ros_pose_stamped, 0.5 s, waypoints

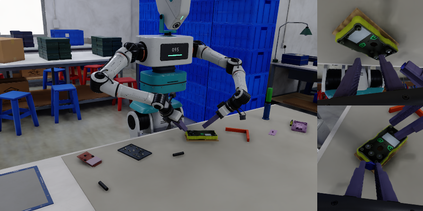R 365 -92 837, -9 70 -71, 99 13 -1, 21. L 409 40 846, -63 -27 -73, 39 -92 0, 40. Base. Camera 1413 -984 1401, -78 54 -31, 56 83 3
right_pose: {position: {x: 0.3645, y: -0.0923, z: 0.8375}, orientation: {x: -0.613, y: -0.693, z: -0.248, w: 0.287}}
right_gripper: {position: 0.0214}
left_pose: {position: {x: 0.4091, y: 0.0399, z: 0.8464}, orientation: {x: 0.912, y: 0.188, z: -0.359, w: 0.073}}
left_gripper: {position: 0.0404}
base: {forward: 0.0000, left: 0.0000, turn_left: 0.000}

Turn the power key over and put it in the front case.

right_pose: {position: {x: 0.4087, y: -0.0494, z: 0.8663}, orientation: {x: -0.554, y: -0.577, z: -0.414, w: 0.435}}
right_gripper: {position: 0.0202}
left_pose: {position: {x: 0.4167, y: 0.0413, z: 0.8631}, orientation: {x: 0.750, y: 0.385, z: -0.479, w: 0.246}}
base: {forward: -0.0001, left: 0.0000, turn_left: 0.000}
